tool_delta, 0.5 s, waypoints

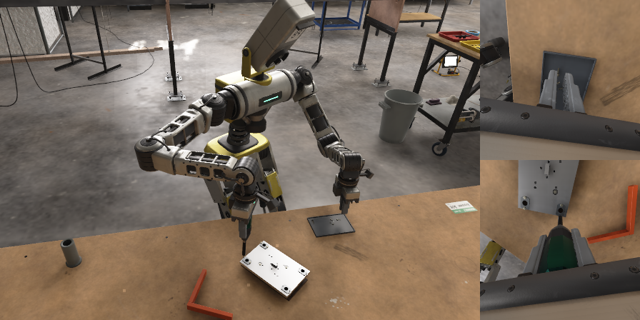R 32 758 749, 2 100 -1, -30 0 -95, 35. L 394 865 962, 7 100 0, 12 0 -99, 11. Base. Camera 925, 1 57 82, 100 -2 0

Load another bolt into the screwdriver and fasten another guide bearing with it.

R500500499500500500490 L500500512500500497500 B500500500
